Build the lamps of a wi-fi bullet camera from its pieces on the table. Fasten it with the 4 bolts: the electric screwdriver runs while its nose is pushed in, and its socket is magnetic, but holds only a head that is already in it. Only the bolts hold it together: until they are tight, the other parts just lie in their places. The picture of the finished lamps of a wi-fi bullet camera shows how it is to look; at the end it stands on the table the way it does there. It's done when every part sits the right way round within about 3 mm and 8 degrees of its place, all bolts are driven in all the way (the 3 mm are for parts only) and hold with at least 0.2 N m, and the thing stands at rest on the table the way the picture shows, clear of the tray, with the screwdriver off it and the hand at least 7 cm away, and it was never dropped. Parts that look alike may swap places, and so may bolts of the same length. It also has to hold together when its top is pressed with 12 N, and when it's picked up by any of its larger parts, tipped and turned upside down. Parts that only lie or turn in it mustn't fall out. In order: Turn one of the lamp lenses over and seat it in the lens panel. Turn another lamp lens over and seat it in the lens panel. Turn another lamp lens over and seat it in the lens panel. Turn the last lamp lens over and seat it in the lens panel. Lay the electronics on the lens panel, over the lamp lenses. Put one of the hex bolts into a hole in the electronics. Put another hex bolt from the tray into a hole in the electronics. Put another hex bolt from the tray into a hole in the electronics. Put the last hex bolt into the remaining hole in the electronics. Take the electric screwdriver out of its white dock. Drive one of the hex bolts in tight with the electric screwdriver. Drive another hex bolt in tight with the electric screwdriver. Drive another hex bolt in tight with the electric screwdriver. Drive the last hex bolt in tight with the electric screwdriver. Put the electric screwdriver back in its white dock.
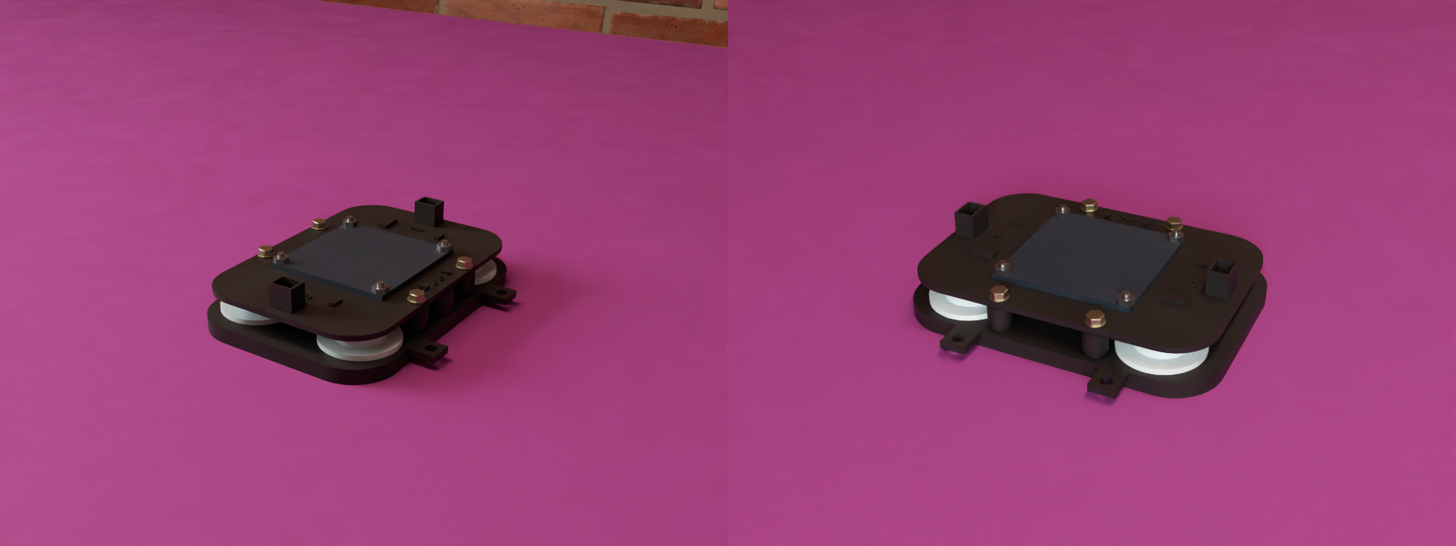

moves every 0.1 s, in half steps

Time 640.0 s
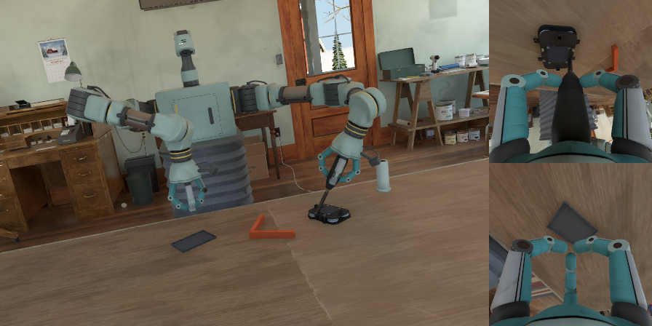C514 R446593521499600500430499429012t500486633i512507633m488507633e383508537 L551587525457588519470506405030t500523632i520489633m480489633e573531585

L483456501489500473500
L473460501486500465500
L466466501484500460500
L460474504483500455500
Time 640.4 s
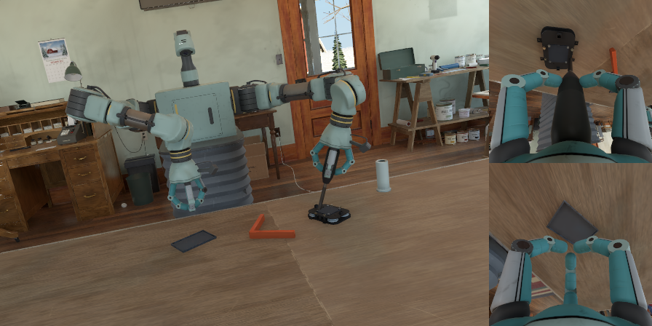C514 R446593521499600500430499429012t500486633i512507633m488507633e383508537 L547582524474596512471505404030t500523632i520489633m480489633e575527587

L457478503481500454500
L458484502481500456500
L463488501482500461500
L471492502488500471500
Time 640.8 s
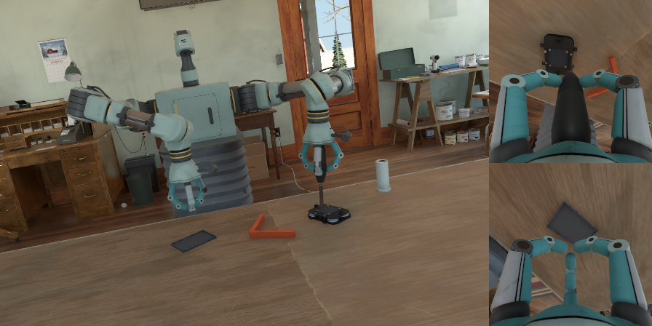C514 R446593521499600500430499429012t500486633i512507633m488507633e383508537 L542580524496600503472502404030t500523632i520489633m480489633e575524587

hold
hold
hold
hold
hold
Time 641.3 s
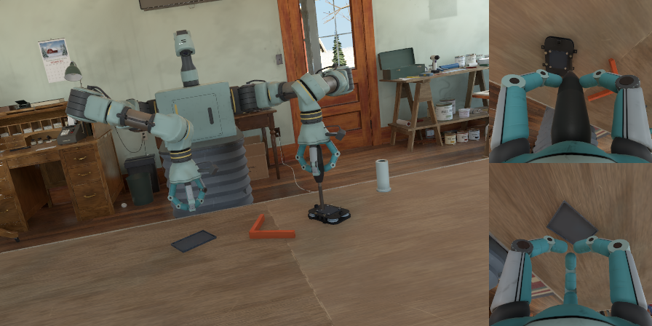C514 R446593521499600500430499429012t500486633i512507633m488507633e383508537 L541580524501600501472501404030t500523632i520489633m480489633e574523586

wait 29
Lt500491495
hold
hold
Lm512508492
hold
hold
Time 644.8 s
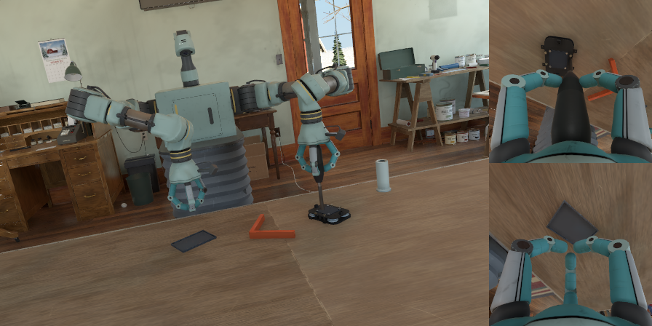C514 R446593521499600500430499429012t500486633i512507633m488507633e383508537 L541580524501600501472501404030t500523632i520489633m479489633e574523586

hold
hold
hold
hold
hold
Lm513507492
hold
hold
hold
hold
hold
hold
hold
hold
hold
hold
hold
hold
hold
hold
hold
hold
hold
hold
hold
hold
hold
hold
hold
Lt500491494
hold
Li488506492
Lm513507491
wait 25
L500500500
L503506495
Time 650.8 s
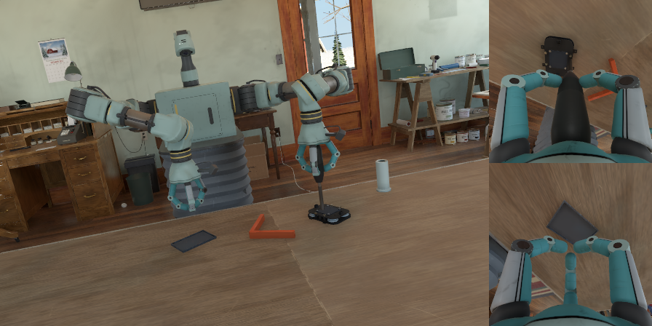C514 R446593521499600500430499429012t500486633i512507633m488507633e383508537 L541581524501600501472501404030t500523632i520489633m480489633e574523586

L504510492
L502510493
L500510497t500492495
L498510501
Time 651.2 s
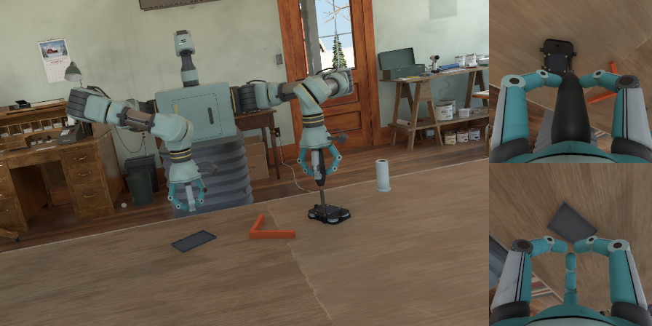C514 R446593521499600500430499429012t500486633i512507633m488507633e383508537 L542583523501600501472502404030t500523632i520489633m480489633e574524585

L497510502
L497508502
L497514502
L497522502
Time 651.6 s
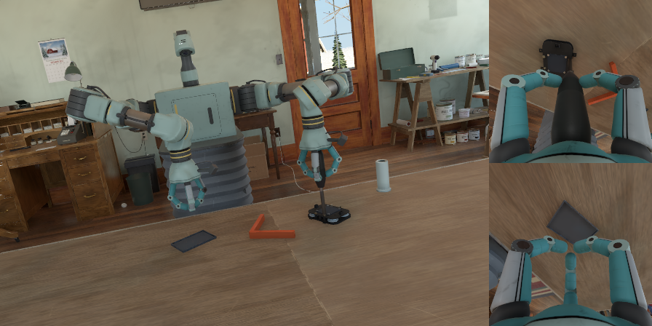C514 R446593521499600499430499429012t500486633i512507633m488507633e383508537 L542584523501600501472501404030t500523632i520489632m480489633e574525585

L497528502
L497532502
L500534503i487507492
hold
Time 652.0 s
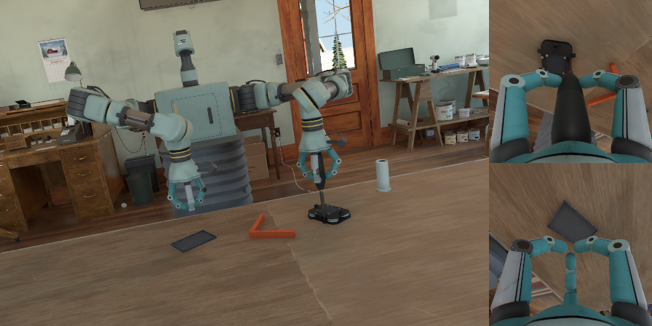C514 R446593522499600499430499429012t500486633i512507633m488507633e383508537 L541586523501600500472500404030t500523631i521489632m480489632e573526585

hold
Lt500493496
L501528504
hold
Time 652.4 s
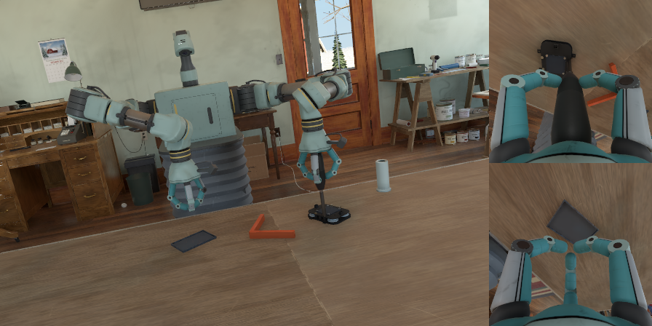C514 R446593522499600499430499429012t500486633i512507633m488507633e383508537 L541586523501600500472501404030t500523631i520489632m480489632e573526585

hold
hold
hold
hold
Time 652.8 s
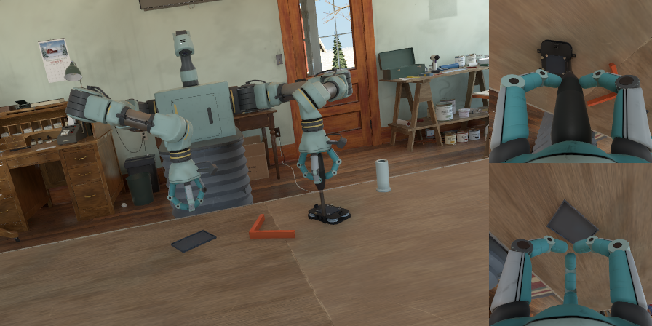C514 R446593522499600499430499429012t500486633i512507633m488507633e383508537 L541586523502600500472501404030t500523631i520489632m480489632e573526585

hold
hold
hold
hold
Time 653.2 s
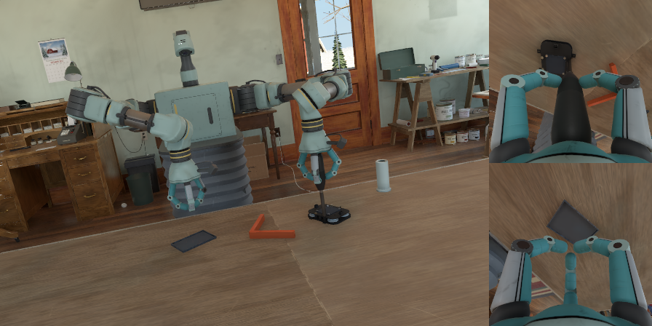C514 R446593522499600499430499429012t500486633i512507633m488507633e383508537 L541586523502600500472501404030t500523631i520489632m480489632e573526585

hold
hold
hold
hold
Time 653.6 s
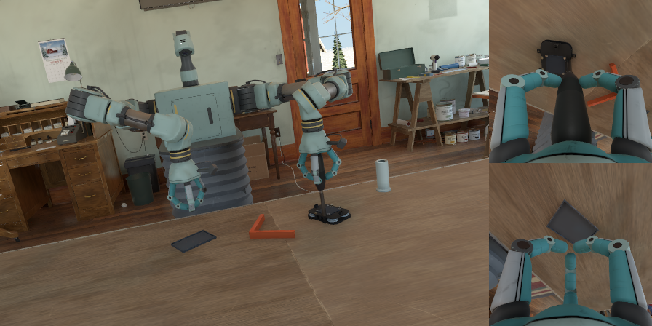C514 R446593521499600499430499429012t500486633i512507633m488507633e383508537 L541586523502600500472501404030t500523631i520489632m480489632e573526585

hold
hold
hold
hold
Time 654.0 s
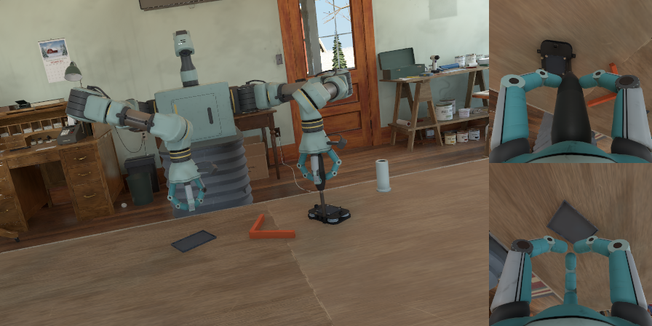C514 R446593521499600499430499429012t500486633i512507633m488507633e383508537 L541586523502600500472501404030t500523631i520489632m480489632e573526585

hold
hold
hold
hold
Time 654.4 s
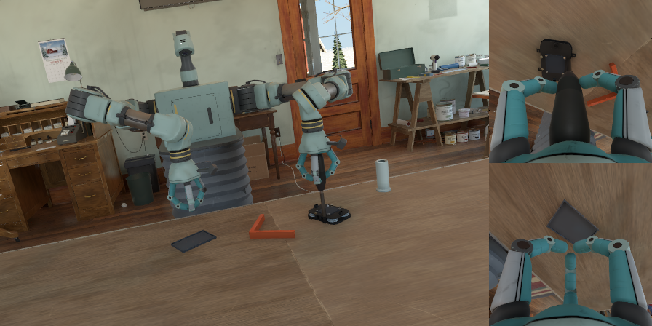C514 R446593522499600499430499429012t500486633i512507633m488507633e383508537 L541586523501600500473501404029t500522631i513479631m479497630e573526585

Lm513499494
hold
hold
hold
